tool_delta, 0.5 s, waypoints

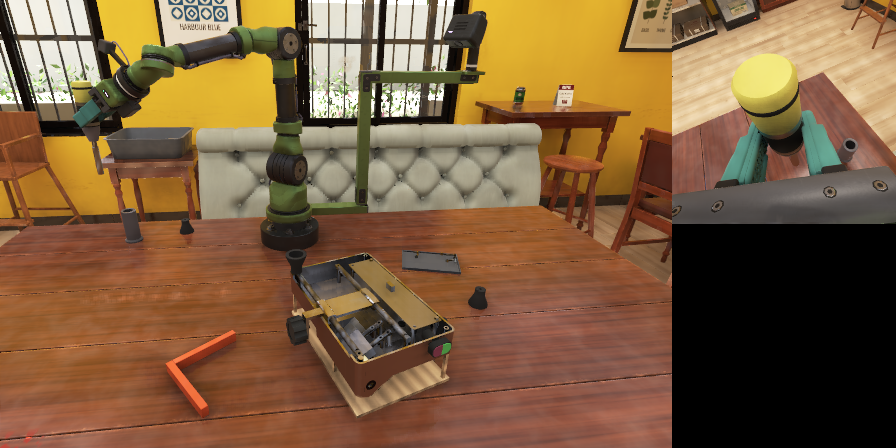R -536 158 894, -83 53 14, 17 0 99, 37. Camera 535, 0 42 91, 100 -1 0

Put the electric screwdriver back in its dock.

R427638626478497514490
